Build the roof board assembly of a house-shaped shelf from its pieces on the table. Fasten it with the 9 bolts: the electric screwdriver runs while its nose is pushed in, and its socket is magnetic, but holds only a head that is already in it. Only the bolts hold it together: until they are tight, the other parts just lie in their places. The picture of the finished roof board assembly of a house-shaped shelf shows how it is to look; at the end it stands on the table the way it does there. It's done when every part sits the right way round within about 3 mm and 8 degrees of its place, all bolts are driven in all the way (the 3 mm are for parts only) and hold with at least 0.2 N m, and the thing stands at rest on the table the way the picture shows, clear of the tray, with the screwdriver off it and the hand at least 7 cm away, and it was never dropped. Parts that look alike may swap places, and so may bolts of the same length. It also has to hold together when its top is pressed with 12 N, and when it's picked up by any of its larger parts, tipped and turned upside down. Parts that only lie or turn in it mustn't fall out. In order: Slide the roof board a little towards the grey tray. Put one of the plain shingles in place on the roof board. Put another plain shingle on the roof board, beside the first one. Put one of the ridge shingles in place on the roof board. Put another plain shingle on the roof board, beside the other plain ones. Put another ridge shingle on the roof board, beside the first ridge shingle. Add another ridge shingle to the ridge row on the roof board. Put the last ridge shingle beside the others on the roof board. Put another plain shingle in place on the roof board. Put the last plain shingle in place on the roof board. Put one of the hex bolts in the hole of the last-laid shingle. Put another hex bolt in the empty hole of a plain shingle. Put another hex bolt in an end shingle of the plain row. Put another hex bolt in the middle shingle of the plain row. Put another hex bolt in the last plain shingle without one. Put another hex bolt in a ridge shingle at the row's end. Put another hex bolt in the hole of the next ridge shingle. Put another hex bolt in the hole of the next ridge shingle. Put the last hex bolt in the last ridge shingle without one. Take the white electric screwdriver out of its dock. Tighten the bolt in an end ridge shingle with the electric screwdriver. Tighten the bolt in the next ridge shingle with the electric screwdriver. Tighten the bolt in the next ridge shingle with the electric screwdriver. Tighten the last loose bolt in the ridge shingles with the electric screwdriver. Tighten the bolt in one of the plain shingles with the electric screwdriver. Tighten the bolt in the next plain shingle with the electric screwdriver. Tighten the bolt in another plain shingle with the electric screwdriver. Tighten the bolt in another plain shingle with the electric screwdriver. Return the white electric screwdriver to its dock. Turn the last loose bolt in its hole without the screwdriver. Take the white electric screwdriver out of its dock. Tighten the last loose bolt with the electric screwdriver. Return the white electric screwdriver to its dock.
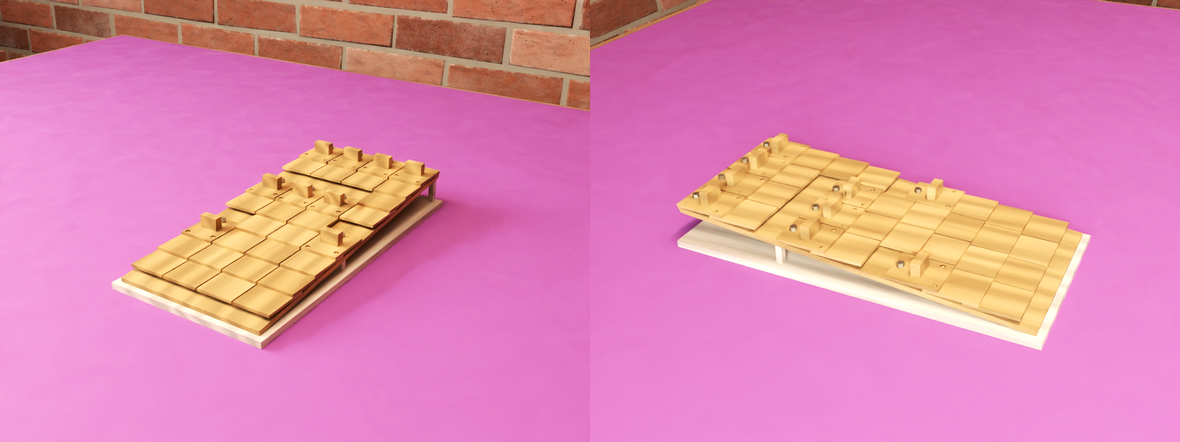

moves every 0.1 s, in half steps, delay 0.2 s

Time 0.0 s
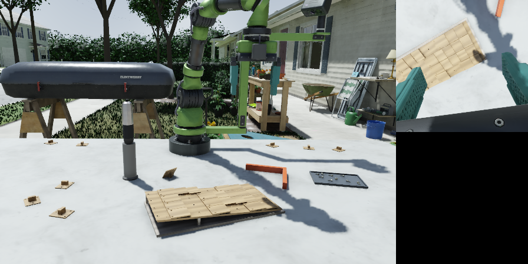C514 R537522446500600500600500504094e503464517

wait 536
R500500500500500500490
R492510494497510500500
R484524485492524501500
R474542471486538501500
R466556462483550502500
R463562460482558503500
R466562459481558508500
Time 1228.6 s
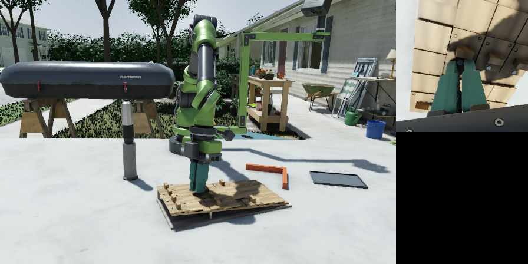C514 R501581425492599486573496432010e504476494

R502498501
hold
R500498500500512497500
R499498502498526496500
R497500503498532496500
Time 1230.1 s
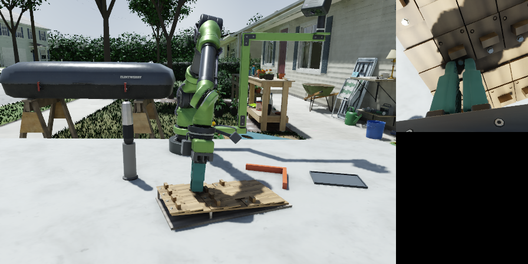C514 R500581426492599486517488402010e508476495

R499502502
hold
hold
hold
hold
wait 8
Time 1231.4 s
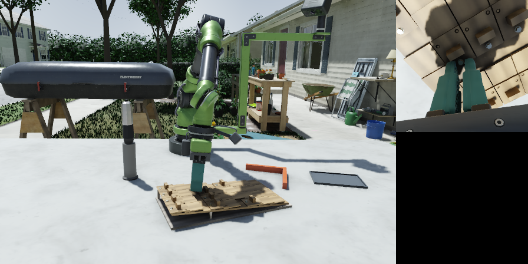C514 R500581427492599486505486401010e510476496

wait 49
R500500500500498500500
R501500498502490501500
R500498497503482503500
R500500497502486501500
R500500500
hold
hold
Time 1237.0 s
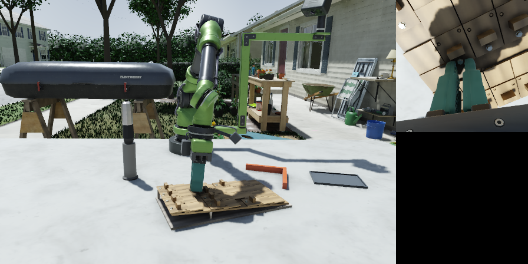C514 R500581426492599487514488402010e509477495

hold
hold
hold
R500500500500500500490
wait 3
R500500500
hold
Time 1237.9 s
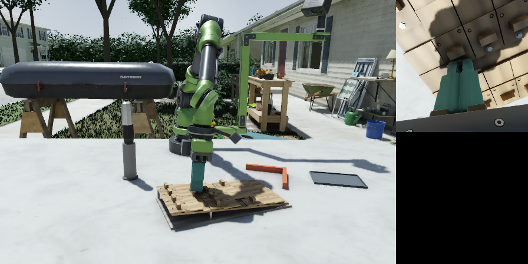C514 R500581426493599486514487402005e509476496

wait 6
R500502500
R498504499
R498506499
R498510499
R497512500
R497516500
R497516500
R497520497
R497522497
R495524496
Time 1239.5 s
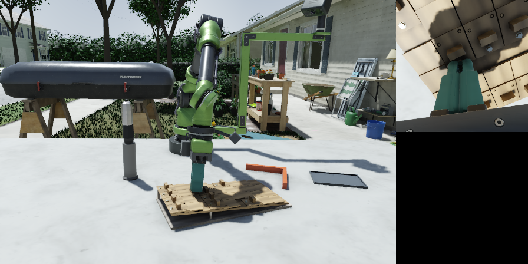C514 R500581426493599486514487402005e508476495

hold
hold
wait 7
R497524497499500504500
hold
hold
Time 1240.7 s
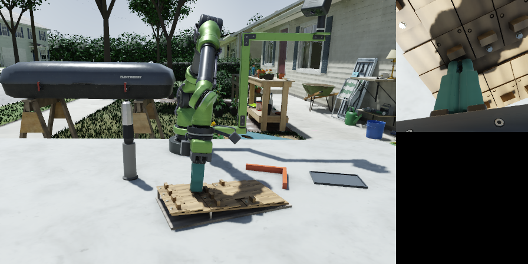C514 R500581426494599487514488402005e508477495

R497524497500498503500
hold
R498524499
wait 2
R500524497500498503500
hold
R500524497499498502500
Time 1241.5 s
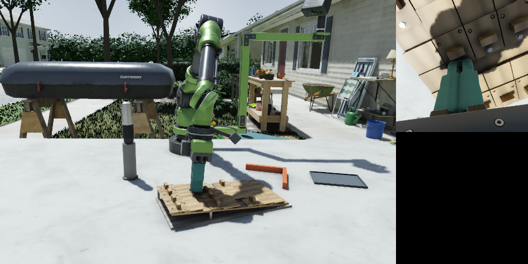C514 R500581426493599487515488402005e508477495

R500524497499498502500
R499524494
R499524494500498503500
hold
R498524496499498502500
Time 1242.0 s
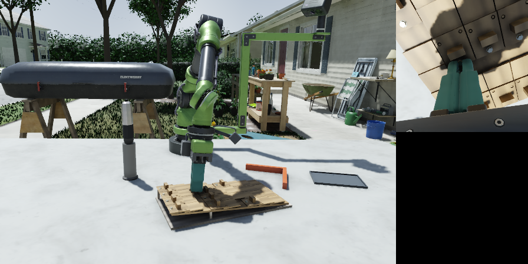C514 R500581426493599487517488402005e508477495

hold
R498524496497498503500
hold
R498524496499498502500
R498524496500498503500
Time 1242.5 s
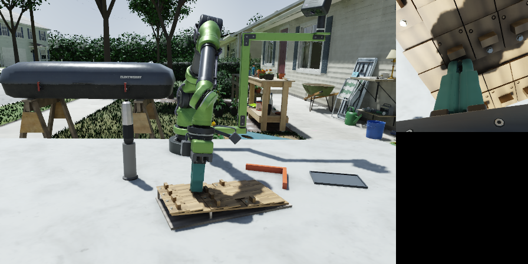C514 R500581426493599487518488402005e508477495

hold
hold
R498526496497498503500
hold
R498526496500496503500
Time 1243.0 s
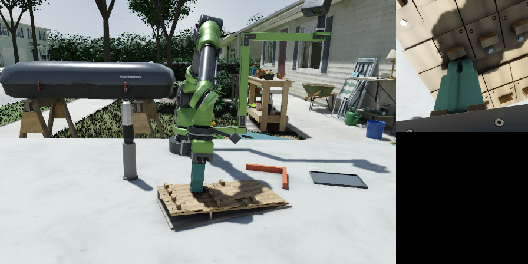C514 R500581426493599487519489402005e508477495

hold
hold
R495524496
R497524495497498503500
R498524496
hold
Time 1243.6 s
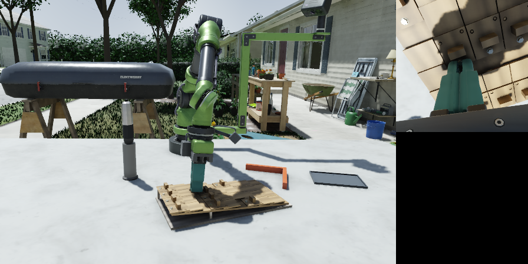C514 R500581426493599487521489403005e508477495

R498524496500498503500
hold
R500526497497496503500
hold
R498524496
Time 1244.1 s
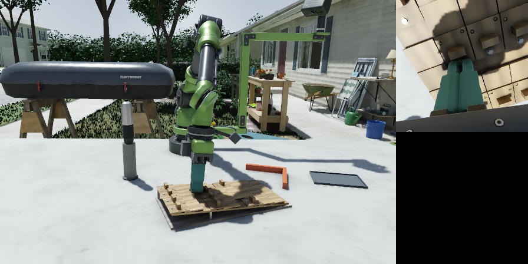C514 R500581426493599487522489403005e508477495

R498524496500498503500
hold
hold
R500522497500496503500
hold
